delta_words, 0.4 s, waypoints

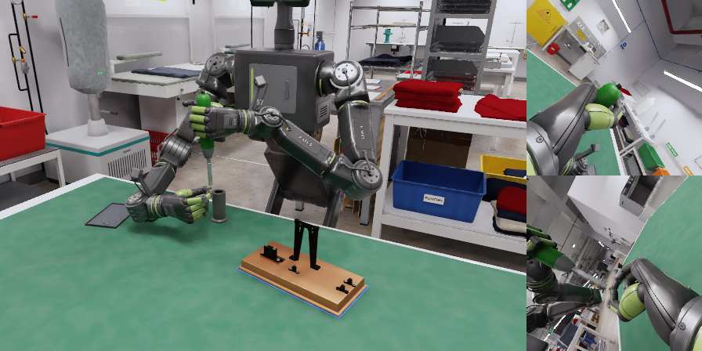R -123 423 990, 92 -25 31, 30 -5 -95, 0, tips 18 39 106, 20 51 108, 6 45 64, -10 43 56, -21 42 51. L -196 217 1007, -97 -6 22, 21 13 97, 0, tips 35 -63 103, 20 -36 70, 5 -35 70, -9 -31 65, -21 -30 63. Base. Camera 562, 0 36 93, 100 -1 0

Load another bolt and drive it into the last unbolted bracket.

R up 3 tipaway 0t500504498i501496498m500500500r499500500l500499500 L right 0 tipaway 0t499498498i501492485m500488490r499488488l500490485 B500500500
